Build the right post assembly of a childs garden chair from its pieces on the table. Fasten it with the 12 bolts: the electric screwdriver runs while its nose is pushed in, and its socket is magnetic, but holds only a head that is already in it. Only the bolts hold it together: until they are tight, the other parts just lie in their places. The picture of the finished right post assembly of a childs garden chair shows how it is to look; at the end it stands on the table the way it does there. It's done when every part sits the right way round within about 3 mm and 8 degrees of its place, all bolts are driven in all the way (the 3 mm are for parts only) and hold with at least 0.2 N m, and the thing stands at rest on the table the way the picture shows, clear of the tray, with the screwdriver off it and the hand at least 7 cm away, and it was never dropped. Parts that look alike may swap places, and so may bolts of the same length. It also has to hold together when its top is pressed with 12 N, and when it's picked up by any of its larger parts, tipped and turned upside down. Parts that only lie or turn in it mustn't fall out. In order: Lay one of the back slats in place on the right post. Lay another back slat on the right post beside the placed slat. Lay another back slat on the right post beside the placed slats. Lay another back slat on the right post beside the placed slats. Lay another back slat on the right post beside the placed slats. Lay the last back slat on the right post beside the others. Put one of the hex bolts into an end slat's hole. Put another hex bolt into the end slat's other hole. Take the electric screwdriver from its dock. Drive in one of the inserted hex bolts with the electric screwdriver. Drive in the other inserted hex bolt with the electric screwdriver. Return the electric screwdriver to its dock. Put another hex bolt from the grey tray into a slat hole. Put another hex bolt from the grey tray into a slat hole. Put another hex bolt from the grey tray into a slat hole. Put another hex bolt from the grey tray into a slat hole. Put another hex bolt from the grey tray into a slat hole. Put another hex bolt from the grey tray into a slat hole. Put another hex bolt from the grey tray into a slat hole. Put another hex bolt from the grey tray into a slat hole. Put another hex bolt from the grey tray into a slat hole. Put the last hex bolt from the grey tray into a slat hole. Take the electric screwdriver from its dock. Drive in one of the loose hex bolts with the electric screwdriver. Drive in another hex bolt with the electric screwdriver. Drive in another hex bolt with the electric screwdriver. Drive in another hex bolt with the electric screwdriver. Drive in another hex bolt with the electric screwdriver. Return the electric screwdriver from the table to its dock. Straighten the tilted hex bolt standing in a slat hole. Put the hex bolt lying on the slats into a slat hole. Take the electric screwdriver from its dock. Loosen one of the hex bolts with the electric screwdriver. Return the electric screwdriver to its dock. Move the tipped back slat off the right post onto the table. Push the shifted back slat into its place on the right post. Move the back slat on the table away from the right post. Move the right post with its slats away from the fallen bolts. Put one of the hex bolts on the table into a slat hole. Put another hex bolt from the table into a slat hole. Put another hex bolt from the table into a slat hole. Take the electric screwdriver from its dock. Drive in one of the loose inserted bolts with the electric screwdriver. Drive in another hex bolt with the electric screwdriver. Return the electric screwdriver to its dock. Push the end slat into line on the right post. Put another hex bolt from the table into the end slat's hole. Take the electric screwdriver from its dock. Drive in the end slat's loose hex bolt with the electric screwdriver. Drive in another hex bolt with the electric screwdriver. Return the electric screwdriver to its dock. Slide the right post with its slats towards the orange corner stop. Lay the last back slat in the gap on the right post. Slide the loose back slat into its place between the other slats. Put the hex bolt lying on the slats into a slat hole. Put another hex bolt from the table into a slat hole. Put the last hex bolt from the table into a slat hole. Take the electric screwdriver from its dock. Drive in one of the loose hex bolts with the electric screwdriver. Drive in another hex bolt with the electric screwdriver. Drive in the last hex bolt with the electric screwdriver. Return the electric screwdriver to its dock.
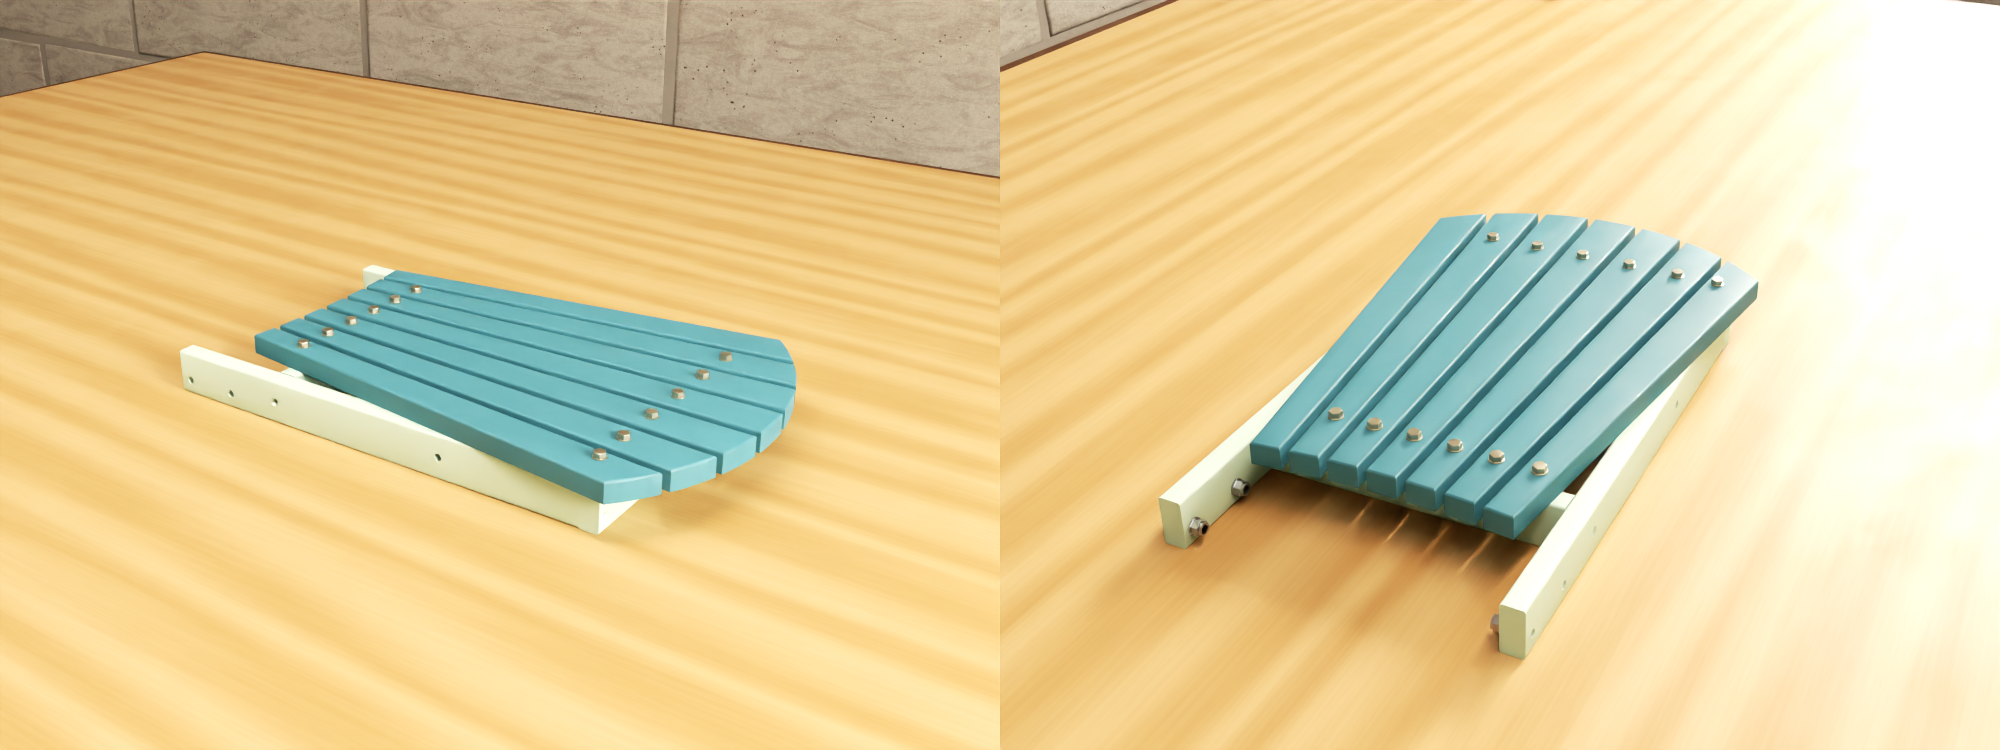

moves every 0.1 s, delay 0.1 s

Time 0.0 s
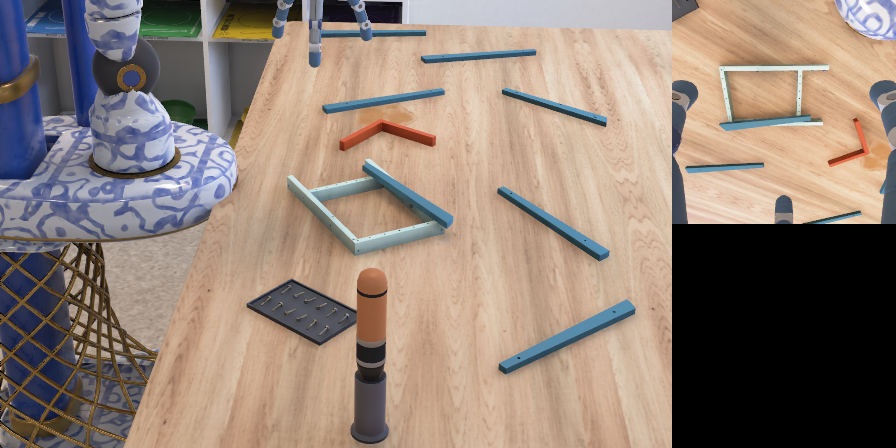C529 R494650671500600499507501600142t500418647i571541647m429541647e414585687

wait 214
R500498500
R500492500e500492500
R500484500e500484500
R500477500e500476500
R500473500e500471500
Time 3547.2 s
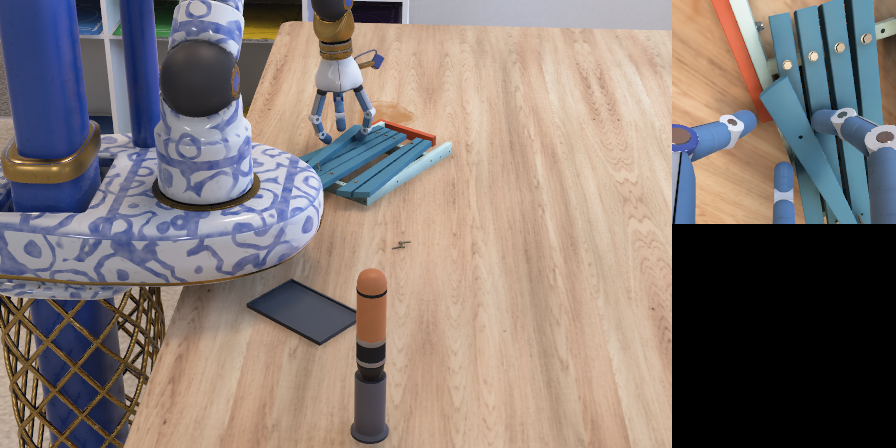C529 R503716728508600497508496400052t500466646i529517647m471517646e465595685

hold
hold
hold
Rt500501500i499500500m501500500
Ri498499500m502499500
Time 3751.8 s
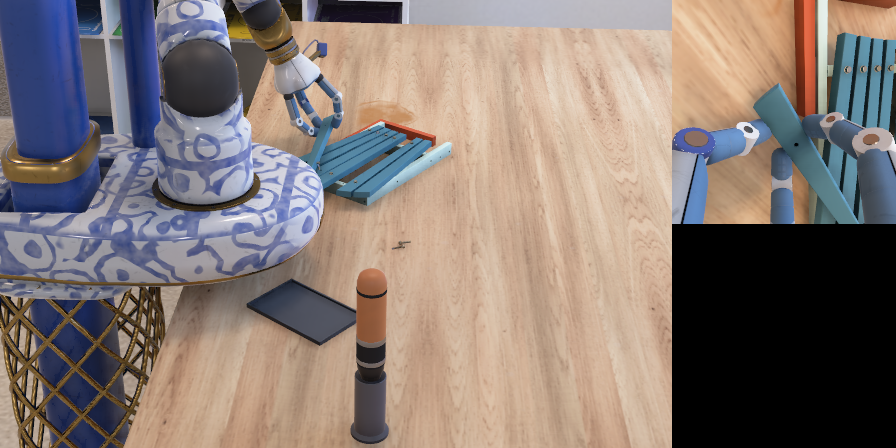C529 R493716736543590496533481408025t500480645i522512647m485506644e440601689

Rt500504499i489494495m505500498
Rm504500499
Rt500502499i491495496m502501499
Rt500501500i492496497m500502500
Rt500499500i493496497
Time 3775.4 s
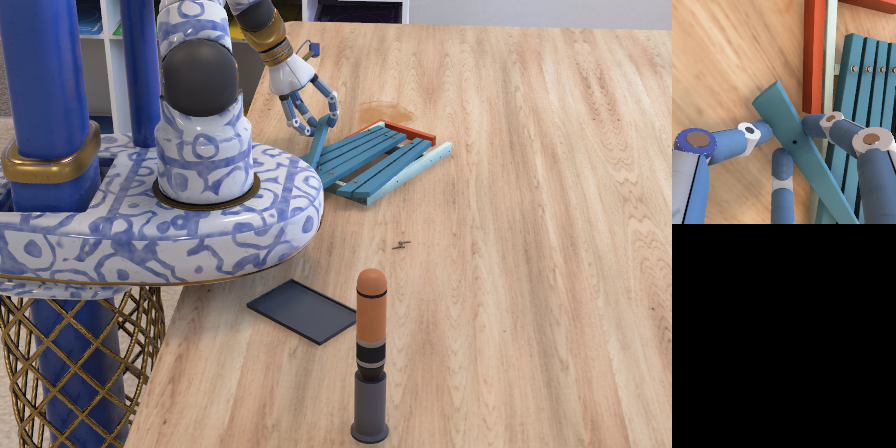C529 R491716736546589499537479409023t500481645i522512647m486506644e440599689

Ri491496497m501501500
R500500500500500499500t500501500
Ri490495496m502501500
Rt500502499i489494495m503500499
Rt500502499i490495496m502501499
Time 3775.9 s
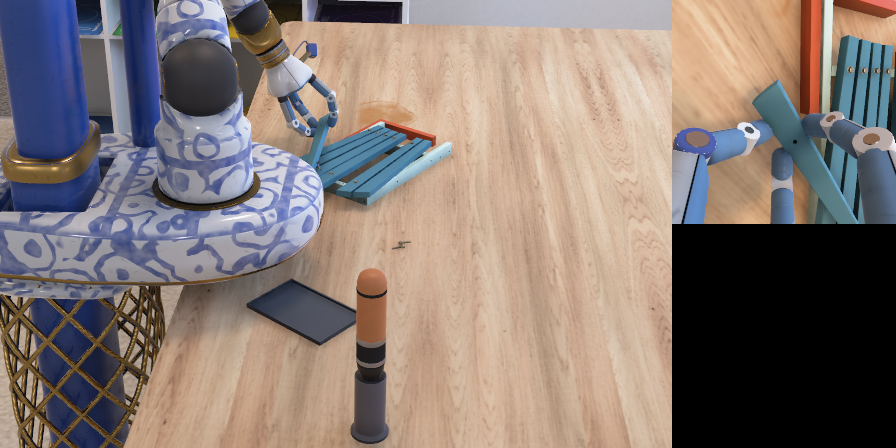C529 R491716736549587498536478410024t500481645i522512647m486506644e440600689

Rt500501500i491496497m501501500
hold
Ri490495497m502501500
Rt500501500i491496497m501502500
Rt500499500i493497497m500502500
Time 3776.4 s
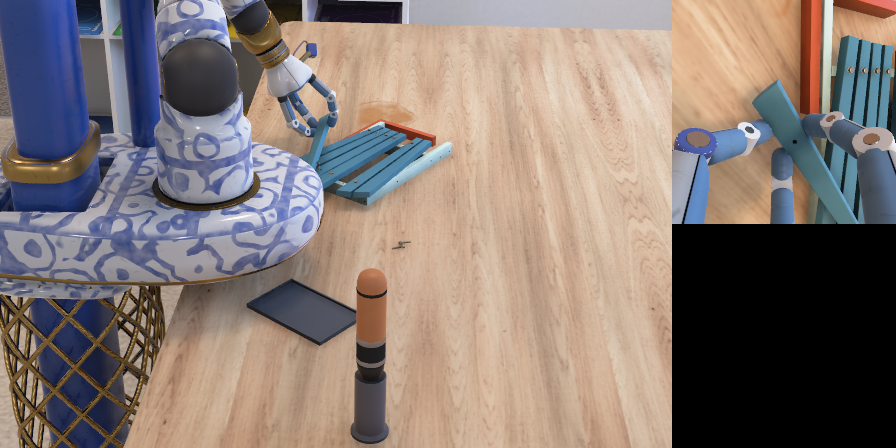C529 R491716736549587498536478410024t500481645i522512647m486506644e440600689

Ri494497498m498503501
Rt500498500i495498498
Rt500499500i494497498
Rt500503499i491495496m503499499
Rt500505498i488494495m506497497
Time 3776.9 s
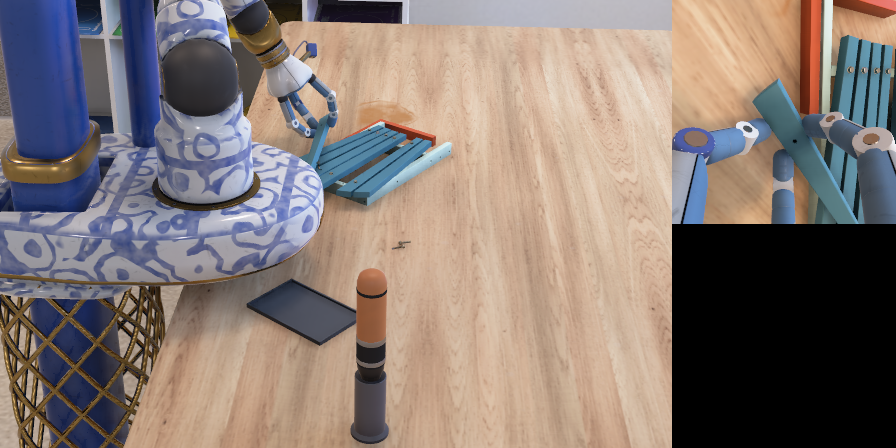C529 R491716736549587498536478410027t500479645i522512647m484509645e440600689

Rt500506498i488494495m507497497
Rt500504499m505498498
Rt500502499i490495496
Rt500501500i492496497m502501500
Rt500501500m501501500
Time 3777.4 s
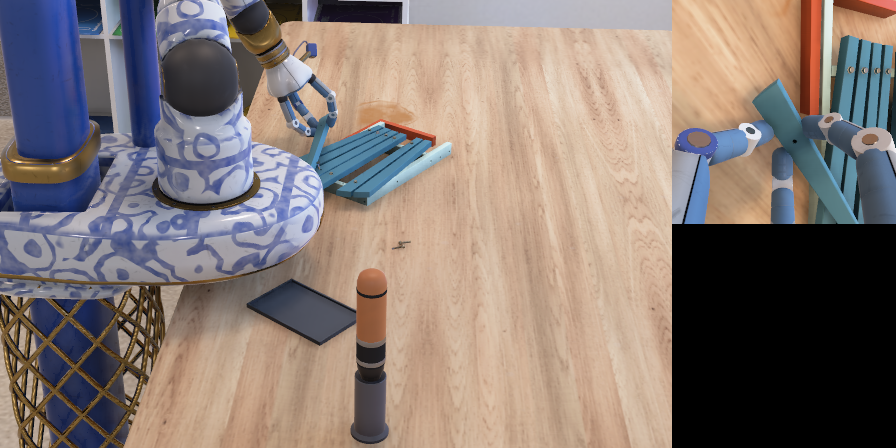C529 R491716736549587498536478410022t500482645i521511646m486506644e440600689

Rt500499500i494497498m500502500
Ri495498499m499502501
Rt500498501i496498499m498503501
Ri495498499m499502501
Ri494497498
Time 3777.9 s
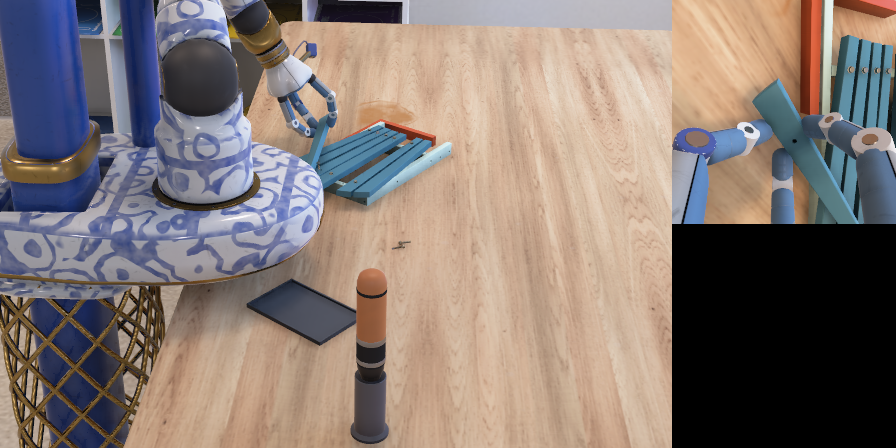C529 R491716736549587498536478410025t500480645i521512647m484508645e440600689

Ri495498498
Ri496498499m499501501
Rt500499500i497499499m499502501
hold
Ri497499499m499502500
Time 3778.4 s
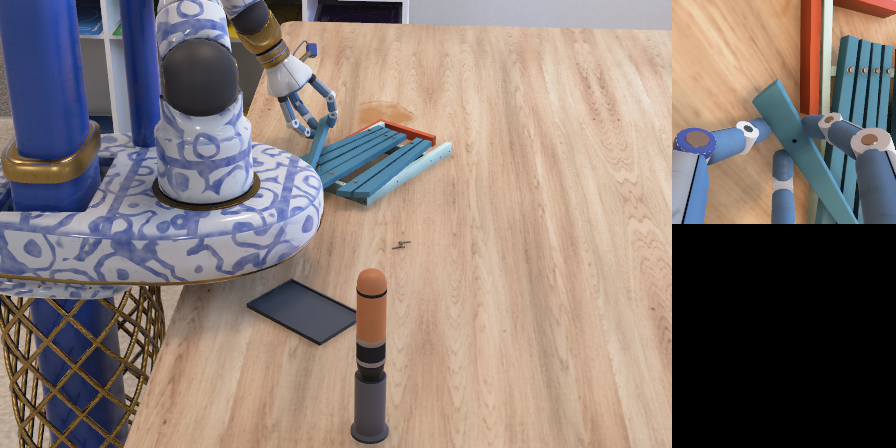C529 R491716736549587498536478409027t500479646i521512647m483509646e440600689

hold
hold
Rt500501499i495498498m502499499
Rt500503499i493496497m504498499
Rt500504499i492496497m505497498
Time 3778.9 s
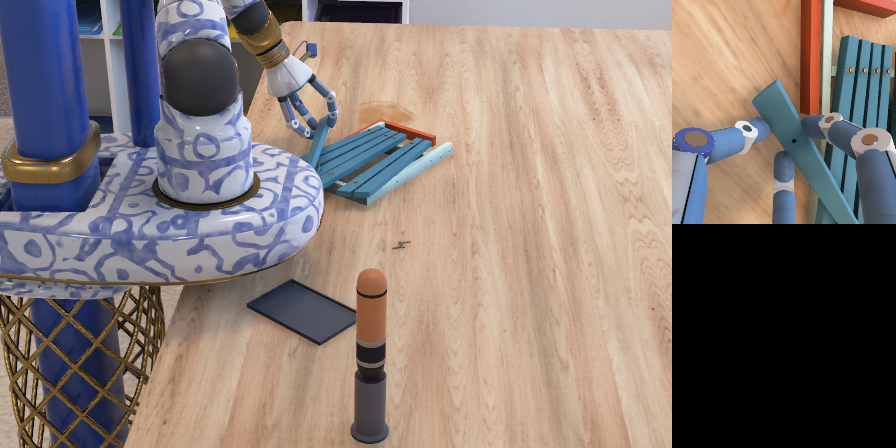C529 R491716736549587498536478410028t500479646i521512647m483510646e440600689

Rt500505498i490495496m506497497
Rt500503499i491495497m505498498
Ri492496497m503499499
Rt500501500i494496498m502500500
Ri495497498m501501500
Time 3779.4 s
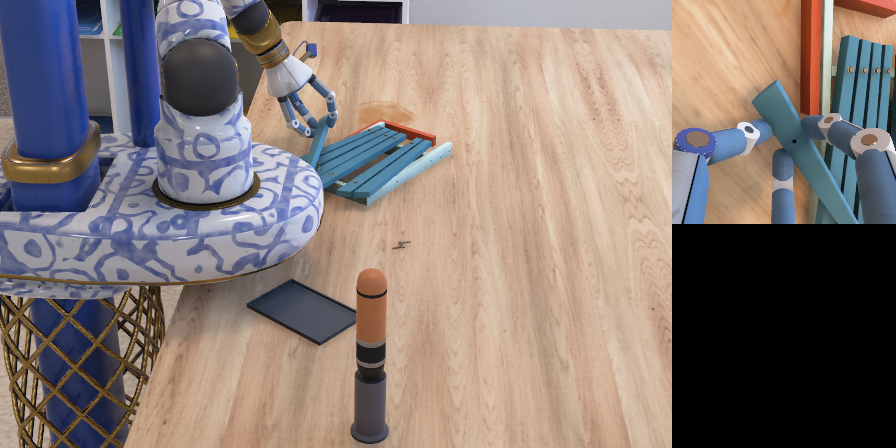C529 R491716736549587498536478410024t500480645i520512647m485507645e440600689

Rt500499500i496498498m500502500
Rm499502500
Rt500499500i497498499m498502501
Ri496498498m500501500
Rt500503499i492496497m504499499
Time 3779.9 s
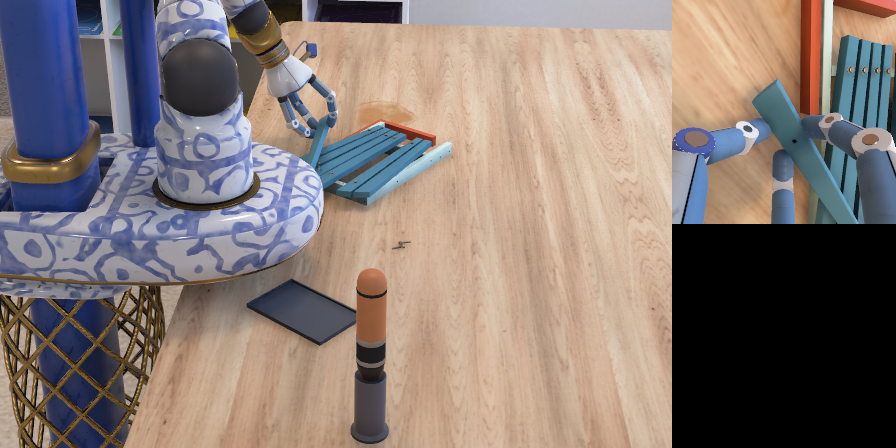C529 R491716736549587498536478410026t500479646i521512647m483509645e440600689

Rt500504499i491495497m505498498
Ri491495497m505498498
hold
Rt500501500i493496498m502500500
Rt500499500i495497498m500501500
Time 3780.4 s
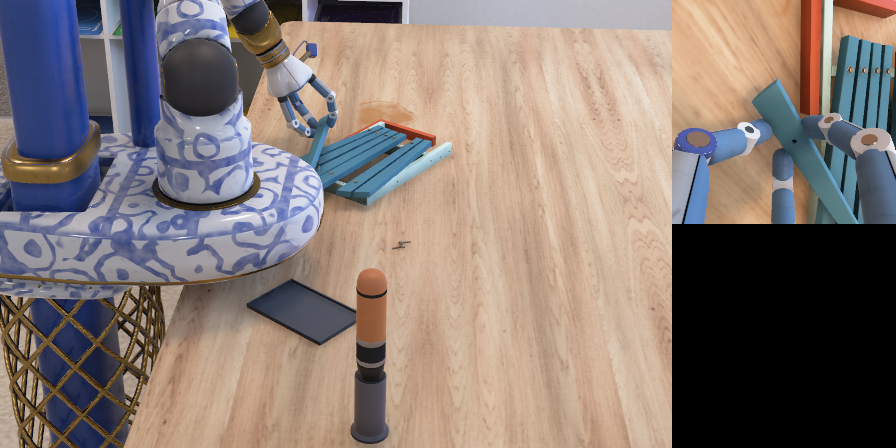C529 R491716736549587498536478410024t500481645i521512647m485507645e440600689

Ri496498498m499502500
Rt500499500m498502500
Rt500499500i497498499m498502501
Rt500501500i494497498m501500500
Rt500503499i491495497m505498499
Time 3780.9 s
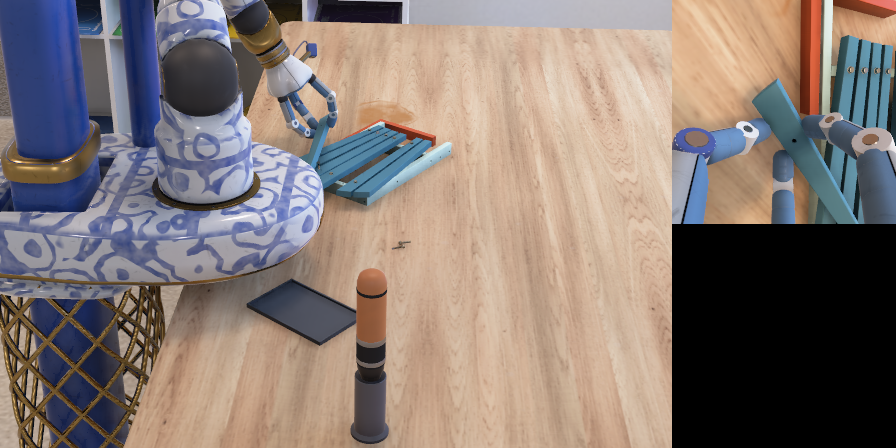C529 R491716736549587498536478410027t500479646i521512647m483509645e440600689

R499500500500499499500t500504499m506498498
Rt500503499i492496497m504499499
Rt500501500i494497498m501500500
Rt500499500i495497498m500501500
R499500499t500498500i496498498m499502500
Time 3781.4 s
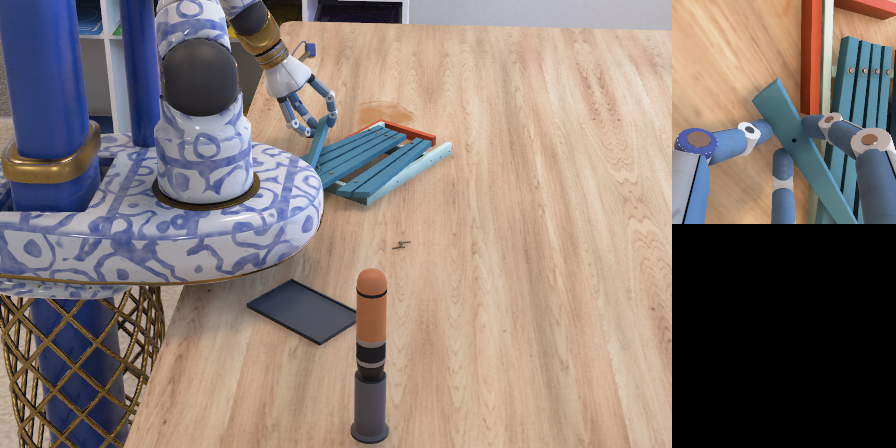C529 R491716736550587499537477410024t500481645i521512647m485508645e439600689

Ri496498499m498502501
Ri496499499m498502501
Rt500501500i493497498m501500500
Rt500503499i491496496m504498498
R500500500t500499501i497499499m498502501
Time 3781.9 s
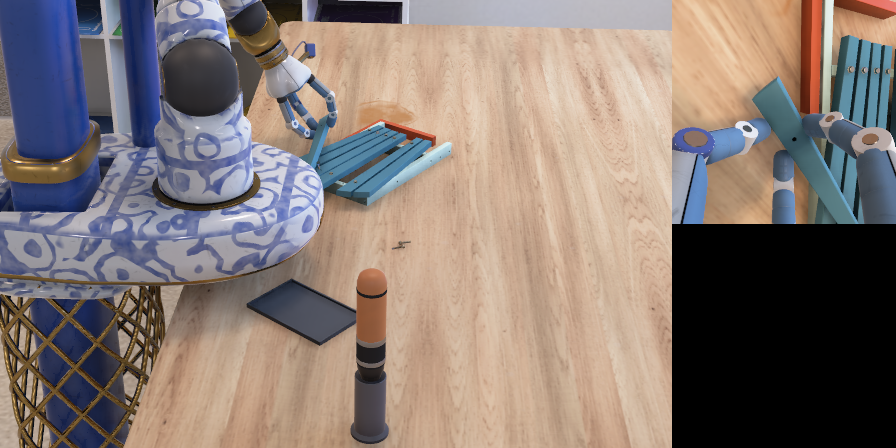C529 R491716736550587499537477410028t500479645i522512647m483509646e439600689

Rt500498501i497499499
Rt500497502m496503502
Rt500499501i495499499m498501501
Rm499500500
hold
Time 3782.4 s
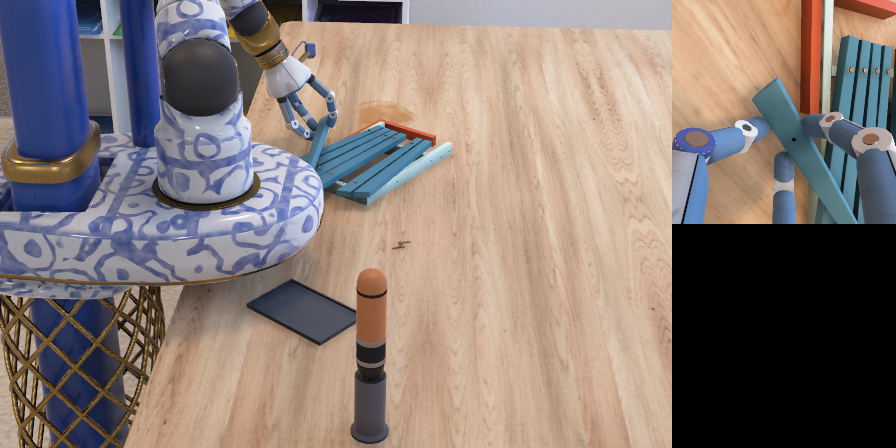C529 R491716736550587499537477410031t500477647i522512647m481511647e439600689

Ri494498499
hold
Ri493498498
hold
Ri496498498
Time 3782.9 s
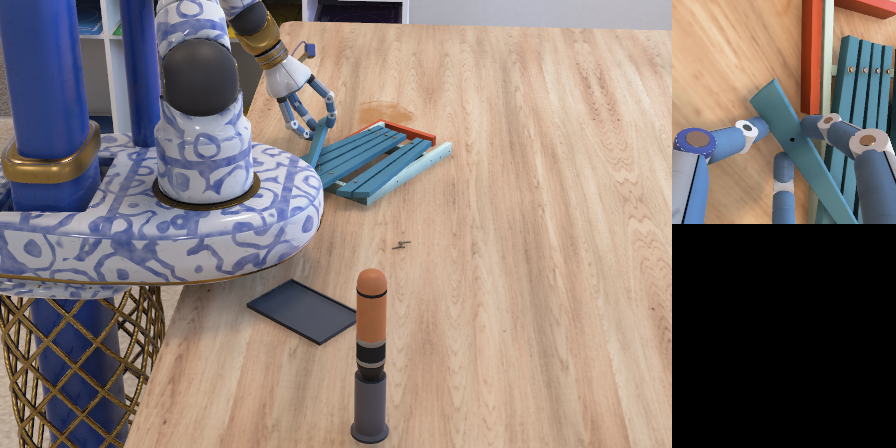C529 R491716736550587499537477410029t500478647i519512647m480511647e439600689

Rt500500499m501501500
hold
Ri498498499
hold
Rt500501500m502501500
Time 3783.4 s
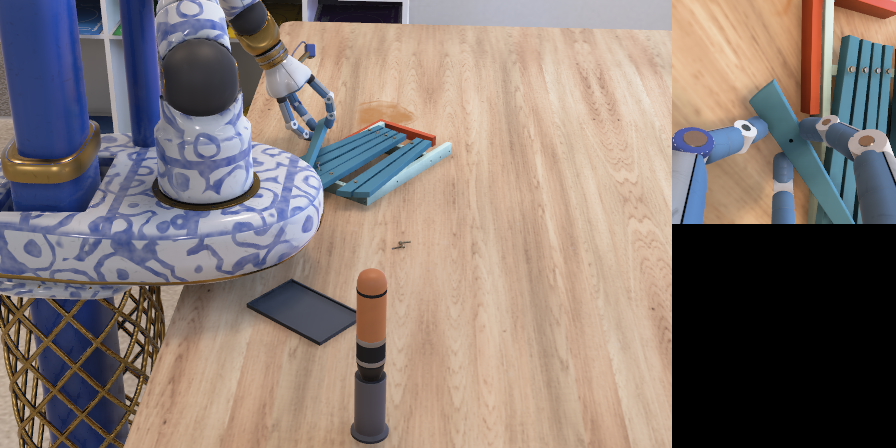C529 R491716736550587499537477410029t500477646i518511647m480511647e439600689

hold
hold
Ri498498499
Rt500501500
hold
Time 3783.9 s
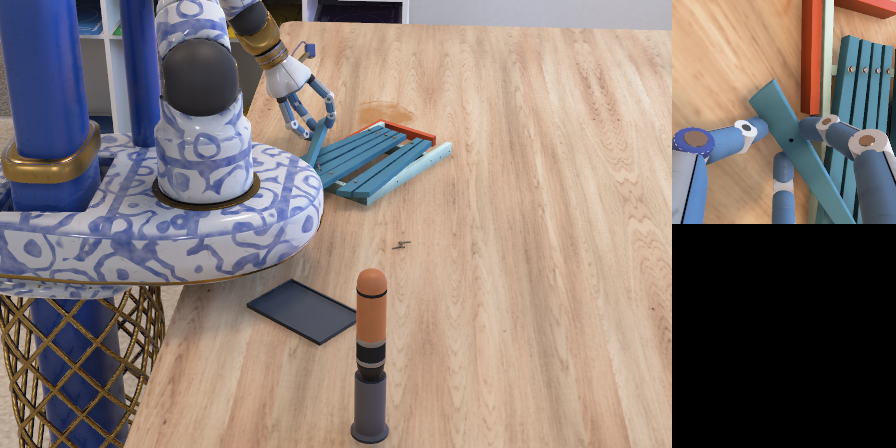C529 R491716736550587499537477410029t500477647i519511647m480511647e439600689

Rt500502500i498498499
Rt500502499m502502499
Ri499499499
hold
Ri498498499
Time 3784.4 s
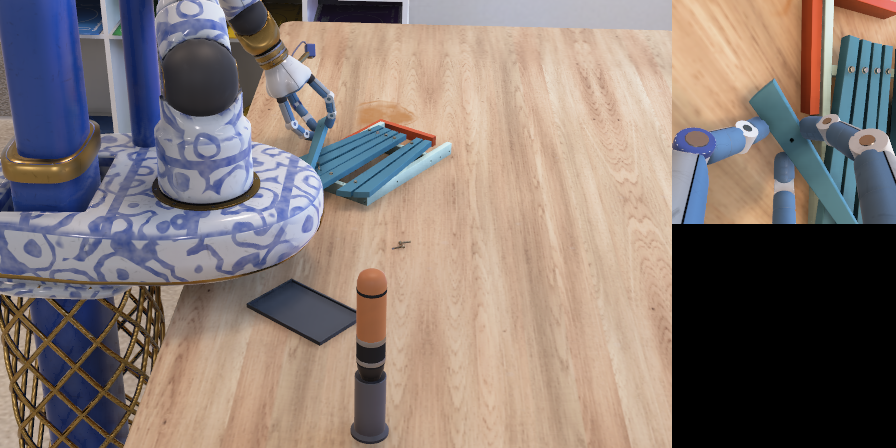C529 R491716736550587499537477410028t500478646i520511647m481512646e439600689

hold
hold
Rt500500501m501500500
Rt500500501
hold
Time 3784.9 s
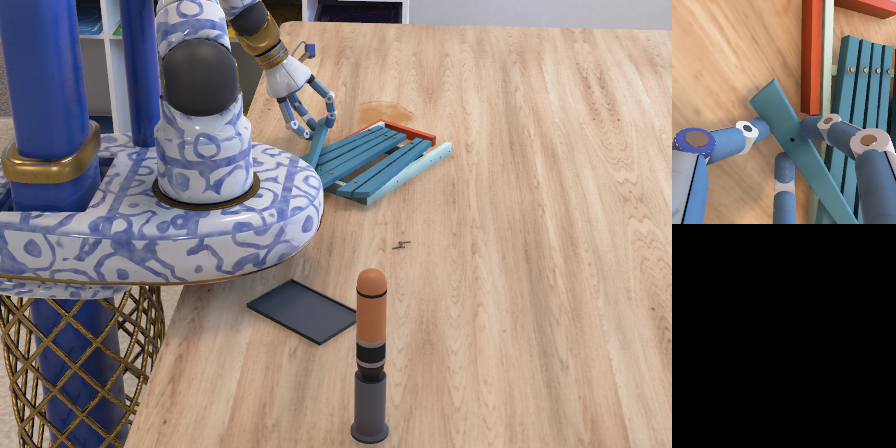C529 R491716736550587499537477410029t500478647i520511647m481512646e439600689

hold
Rt500500499
Ri497498499
hold
hold
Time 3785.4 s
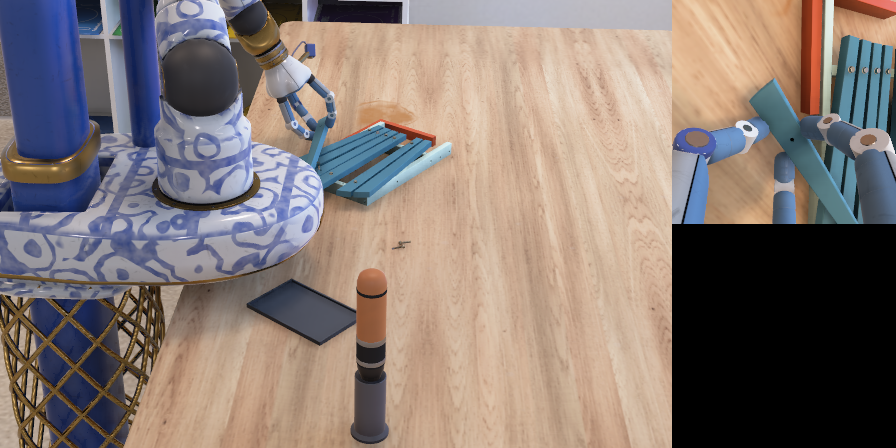C529 R491716736550587499537477410029t500478647i520511647m481511646e439600689

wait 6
Ri497498499
hold
hold
hold
Rm501500500
hold
hold
hold
hold
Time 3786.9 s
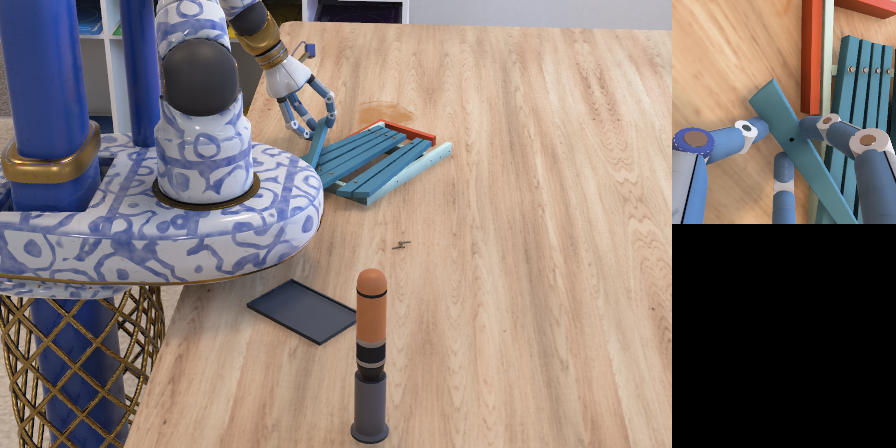C529 R491716736550587499537477410029t500478646i519511647m481511647e439600689

hold
hold
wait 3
Rt500500501
hold
hold
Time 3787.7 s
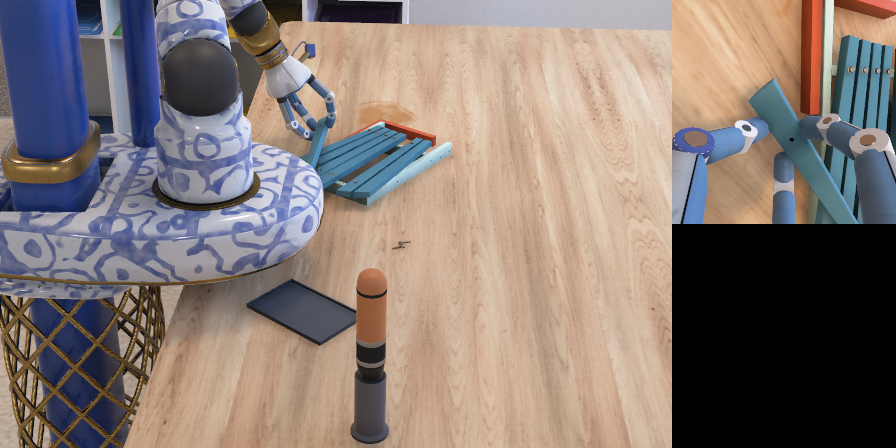C529 R491716736550587499537477410029t500477647i519511647m481511647e439600689

Rt500501500
Ri496499499
Rt500501499
hold
hold
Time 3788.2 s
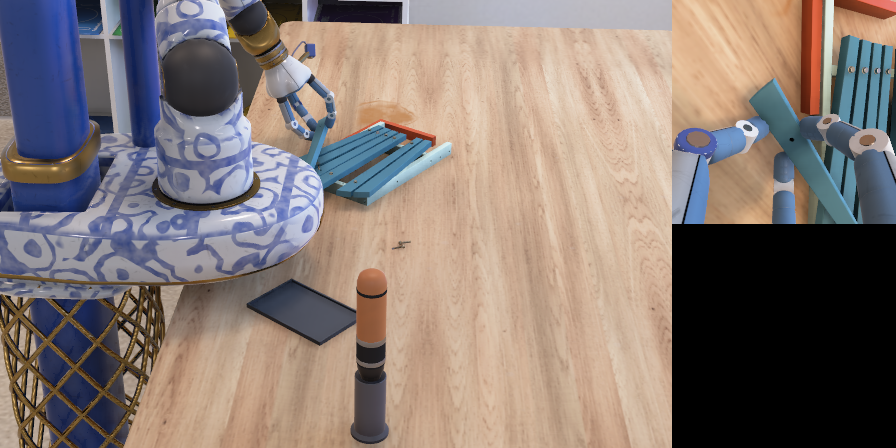C529 R491716736550587499537477410028t500478647i519511647m481511647e439600689

Ri497498499
hold
hold
Rm502501500
hold
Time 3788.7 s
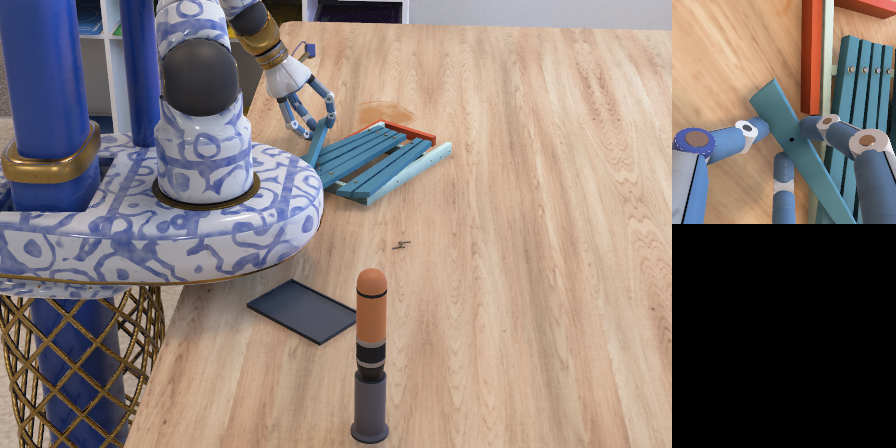C529 R491716736550587499537477410028t500478647i519511647m481511647e439600689

hold
hold
hold
hold
hold
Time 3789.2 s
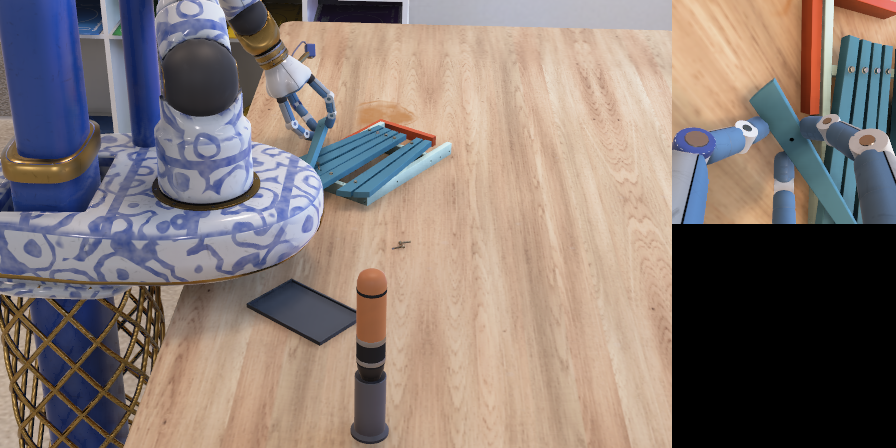C529 R491716736550587499537477410028t500478647i519511647m481511647e439600689

hold
hold
hold
Rm501501499
hold
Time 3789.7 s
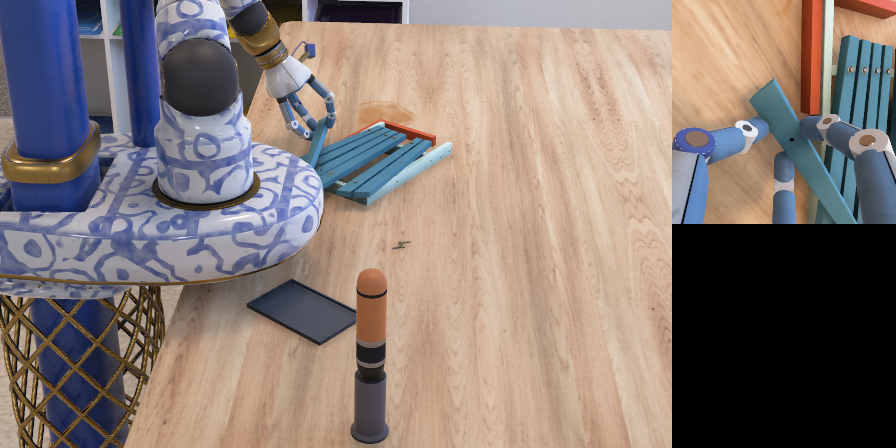C529 R491716736550587499537477410028t500478647i519511647m481511647e439600689

hold
Ri497498498
hold
hold
Rt500500499
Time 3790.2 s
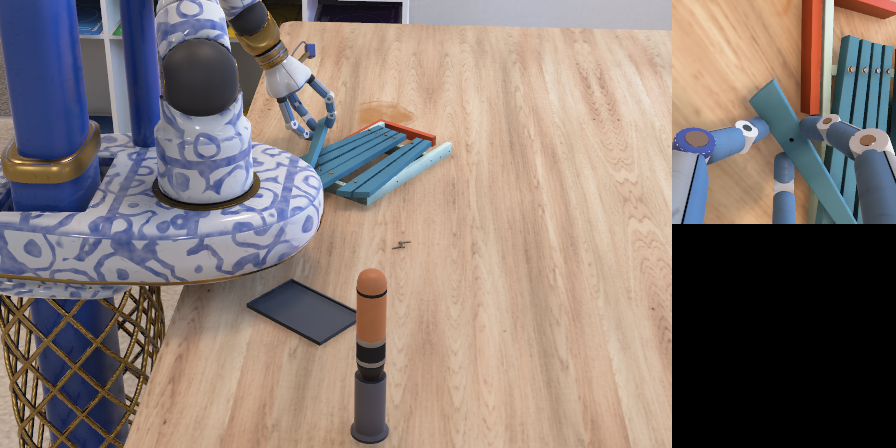C529 R491716736550587499537477410028t500478647i519511646m481511646e439600689

Ri497498499
hold
hold
Rm501501500
hold
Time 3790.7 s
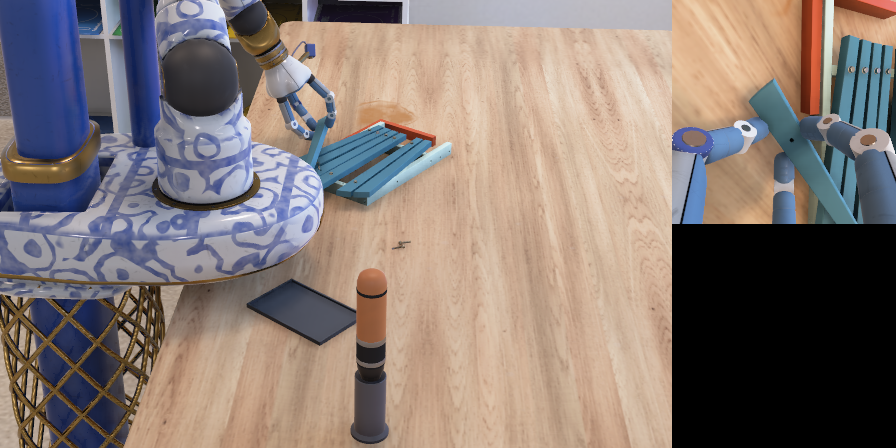C529 R491716736550587499537477410029t500478646i519511646m481511646e439600689

Rt500500501
Rm502500501
hold
Rt500501500
Ri497498500
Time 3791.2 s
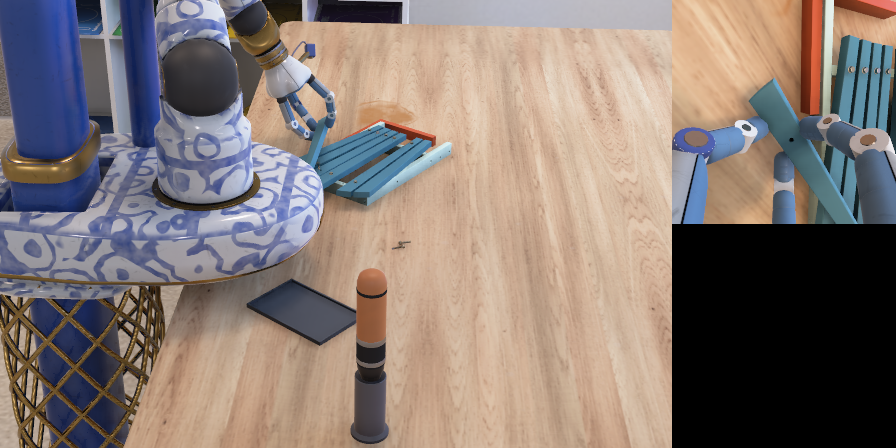C529 R491716736550587499537477410029t500477647i519511646m481511647e439600689

hold
Rm501501499
hold
hold
hold
